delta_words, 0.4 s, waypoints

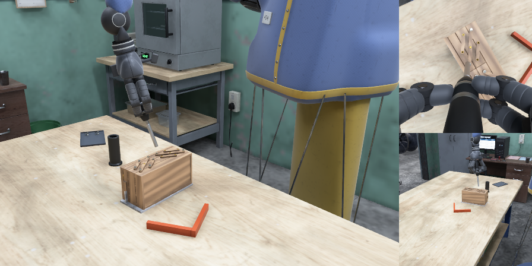R -162 349 1048, 22 98 0, 25 -6 -97, 16, tips 0 -24 159, 15 16 158, -15 13 160. Base. Camera 593, 0 37 93, 100 0 0

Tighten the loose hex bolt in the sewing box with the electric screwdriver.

R right 23 up 3 away 3 tipnear 7 ccw 24 tipleft 4 close 15t500513493i500490495m500493497 B500500500
